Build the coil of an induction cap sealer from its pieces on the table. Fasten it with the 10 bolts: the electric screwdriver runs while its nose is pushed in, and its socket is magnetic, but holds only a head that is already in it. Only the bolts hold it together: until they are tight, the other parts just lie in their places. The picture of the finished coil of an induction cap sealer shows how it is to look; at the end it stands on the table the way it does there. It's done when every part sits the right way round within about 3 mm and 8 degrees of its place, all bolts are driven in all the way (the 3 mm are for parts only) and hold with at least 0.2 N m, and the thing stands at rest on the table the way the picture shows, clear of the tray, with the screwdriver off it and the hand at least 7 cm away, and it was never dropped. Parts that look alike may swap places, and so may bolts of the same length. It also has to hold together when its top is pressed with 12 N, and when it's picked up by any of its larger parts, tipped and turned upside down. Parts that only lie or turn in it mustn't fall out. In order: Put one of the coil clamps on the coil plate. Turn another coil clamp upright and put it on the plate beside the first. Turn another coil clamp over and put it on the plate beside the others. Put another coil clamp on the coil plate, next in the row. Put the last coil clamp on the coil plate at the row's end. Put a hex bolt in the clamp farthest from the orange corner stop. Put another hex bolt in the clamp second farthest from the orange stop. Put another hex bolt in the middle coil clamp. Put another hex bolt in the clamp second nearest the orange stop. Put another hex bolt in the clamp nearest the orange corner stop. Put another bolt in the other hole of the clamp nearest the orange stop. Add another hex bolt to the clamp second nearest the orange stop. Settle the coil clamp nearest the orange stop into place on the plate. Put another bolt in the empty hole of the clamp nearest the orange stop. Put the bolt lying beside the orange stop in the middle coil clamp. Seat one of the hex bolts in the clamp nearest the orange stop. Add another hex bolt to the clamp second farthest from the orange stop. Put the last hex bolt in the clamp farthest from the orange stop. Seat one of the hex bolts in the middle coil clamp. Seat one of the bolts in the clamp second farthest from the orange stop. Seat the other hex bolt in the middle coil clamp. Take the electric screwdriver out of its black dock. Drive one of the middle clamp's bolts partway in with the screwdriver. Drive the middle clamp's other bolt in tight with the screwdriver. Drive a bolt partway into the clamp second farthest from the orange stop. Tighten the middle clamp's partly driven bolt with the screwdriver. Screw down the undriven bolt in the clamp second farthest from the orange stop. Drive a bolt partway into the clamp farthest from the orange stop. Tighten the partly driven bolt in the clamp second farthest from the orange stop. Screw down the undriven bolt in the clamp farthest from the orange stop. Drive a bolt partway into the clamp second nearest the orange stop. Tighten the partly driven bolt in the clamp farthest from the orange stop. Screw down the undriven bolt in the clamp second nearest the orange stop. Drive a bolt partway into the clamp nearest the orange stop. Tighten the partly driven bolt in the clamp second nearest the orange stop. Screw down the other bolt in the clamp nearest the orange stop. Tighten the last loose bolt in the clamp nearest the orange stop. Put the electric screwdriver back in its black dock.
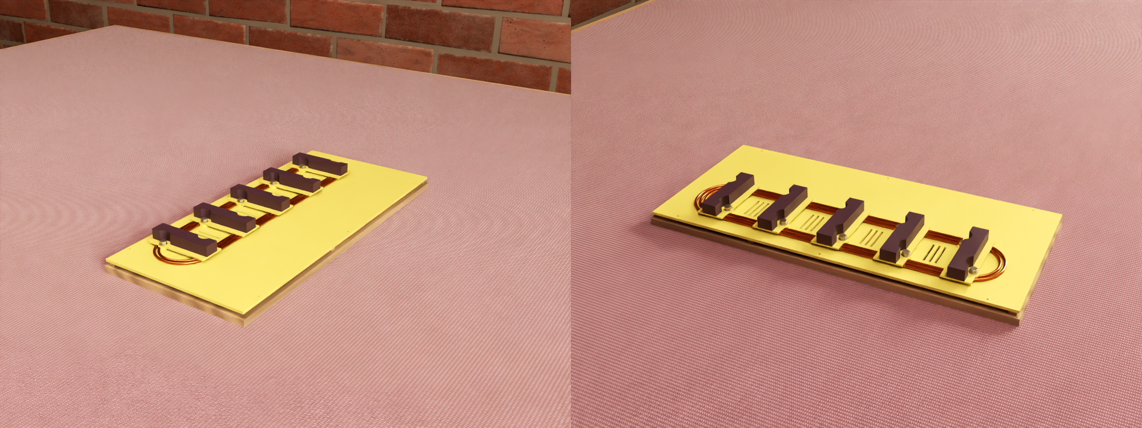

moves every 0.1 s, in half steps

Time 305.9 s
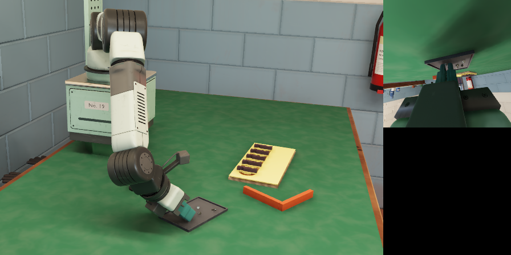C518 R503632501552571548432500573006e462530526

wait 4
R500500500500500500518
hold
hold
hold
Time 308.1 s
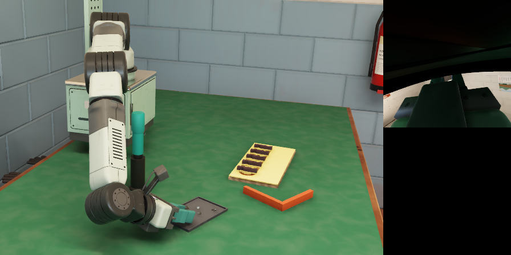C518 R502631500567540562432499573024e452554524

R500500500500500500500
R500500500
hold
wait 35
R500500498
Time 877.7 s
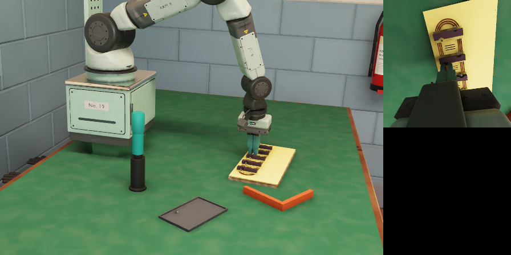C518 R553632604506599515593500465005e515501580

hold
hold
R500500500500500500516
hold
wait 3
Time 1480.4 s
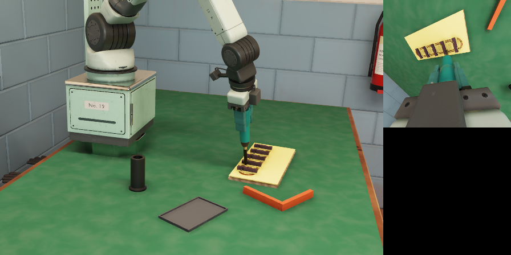C518 R540598570515592535455538419034e485478566

R495504483511500496500
R495502487510500498500
R496502491506500499500
R499500494504500497500
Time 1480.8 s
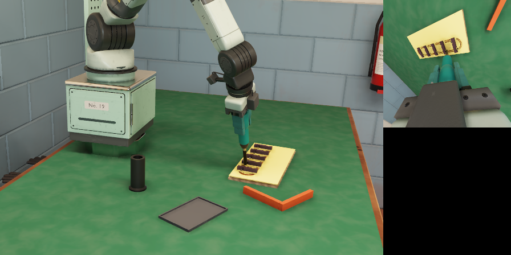C518 R539599567517590541456544422034e483481560

R499498496504500499500
R499494496
R499490496500502500500
R499482494498502500500
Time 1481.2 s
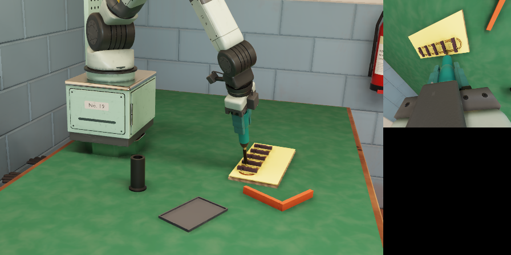C518 R539598566517589542455545423034e482481559

R501476496495506505500
R508472501488512510500
R513476506484518513500
R517480505483520515500
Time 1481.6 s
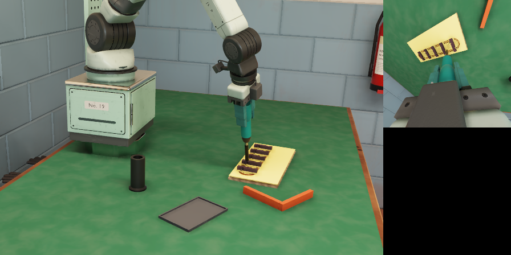C518 R541593566513594532444534424034e484476568

R521484504481520516500
R523488506478522514500
R521492506478522512500
R521494506480520512500
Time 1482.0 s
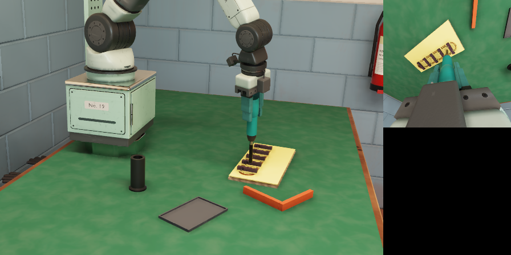C518 R545591568507599514430515430034e491473581

R525496505479520510500
R523500506479518508500
R520504507483514507500
R511508502489510504500
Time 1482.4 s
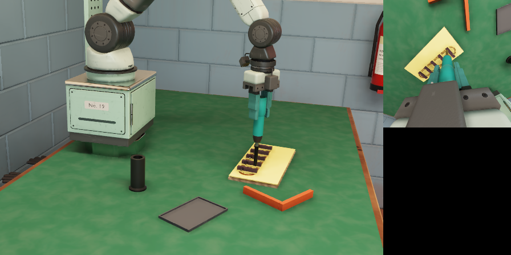C518 R550591569501600500421501438034e498474593

R504508499
hold
hold
hold
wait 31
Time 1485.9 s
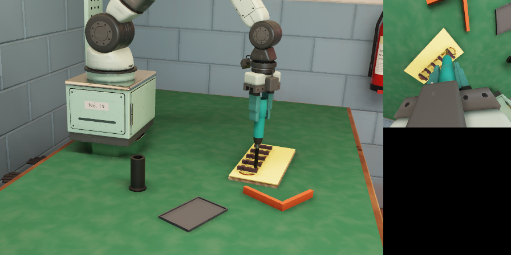C518 R550592569501600499421501439034e499474594

R499498506
R498498513
R497498517
R495500515
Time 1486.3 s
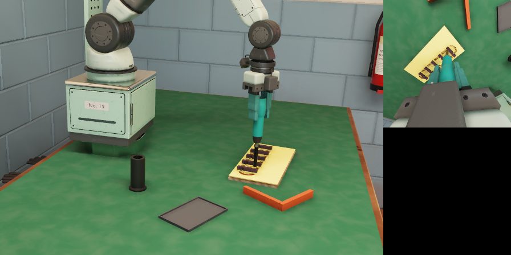C518 R550592571501600499421501439034e499474595

R498502509
R500504502
R500506500
R500506500
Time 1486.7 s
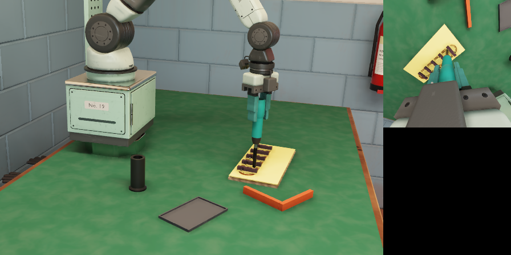C518 R550594572501600499421501439034e499474596

hold
hold
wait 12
R500500500
hold
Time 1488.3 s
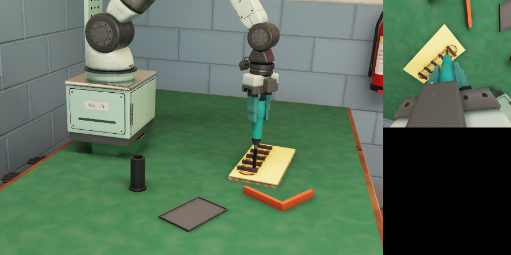C518 R550594572501600499421501439034e500474596

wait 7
R500500500
hold
hold
hold
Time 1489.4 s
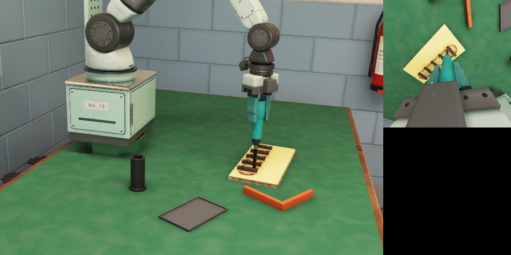C518 R550594572501600499421501439034e500474595

hold
hold
hold
hold
R500500502
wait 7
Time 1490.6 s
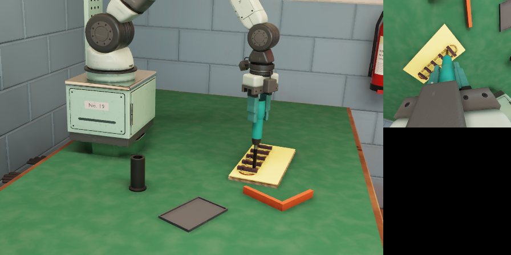C518 R550594572501600499421500439034e500474596

R500500502
R502500502
hold
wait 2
R500498500500500500500
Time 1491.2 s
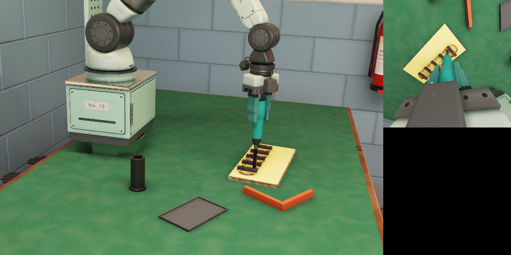C518 R550594573501600499421500439034e500475596

hold
hold
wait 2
R500500502
hold
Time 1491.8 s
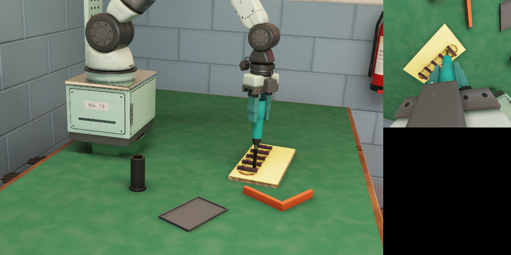C518 R550594573501600499421500439034e500475596

hold
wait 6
R502500502
hold
hold
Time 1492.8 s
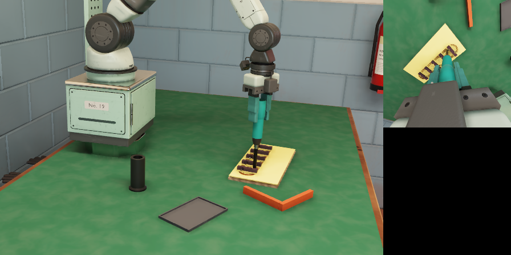C518 R550594573501600499421500439034e500475596

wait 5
R500496500
R500494500
R500492498
R500492498
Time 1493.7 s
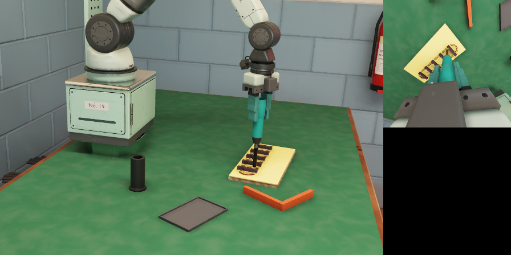C518 R550593573501600499421500439034e500474596

R500494500
R500494500
hold
R500496500
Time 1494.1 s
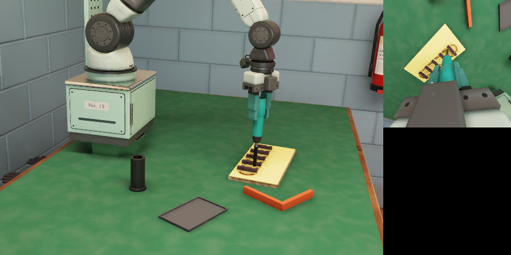C518 R550593573501600499421500439034e499474596

R500494500
hold
hold
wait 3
Re504502509
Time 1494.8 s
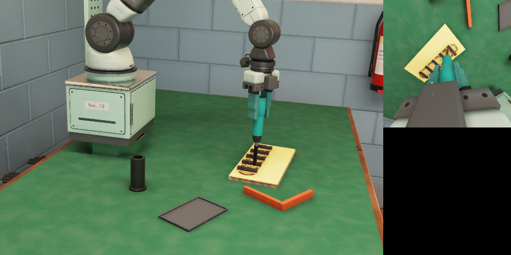C518 R550592573501600499421500439034e499474596

hold
R501498496
R500498490
R501498486
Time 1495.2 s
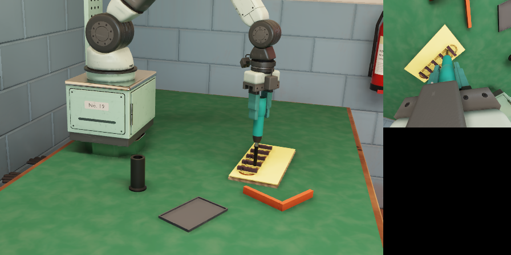C518 R550592572501600499421500439034e500474597

R503498483
R501498486
R502498491
R501498496
